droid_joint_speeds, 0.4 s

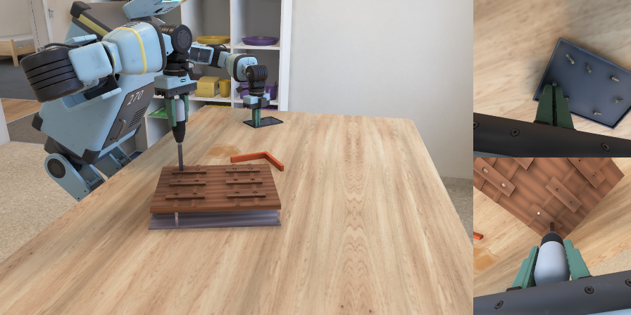R joints 143 69 -93 133 -72 98 -95, 364 -289 974, 0 -1 -100, -34 -94 1, 36. L joints 91 69 -72 116 -104 85 -168, 440 353 775, 0 0 -100, 56 83 0, 2. Torso joints 349. Base. Camera 779 -1251 1286, -24 89 -38, 97 25 -1

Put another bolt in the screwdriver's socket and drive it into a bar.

[0.06, -0.02, 0.07, -0.04, 0.10, 0.08, 0.01, 0.99, 0.07, 0.04, 0.10, 0.04, 0.18, 0.07, 0.10, 0.95, 0.000, 0.000, 0.000, 0.000]
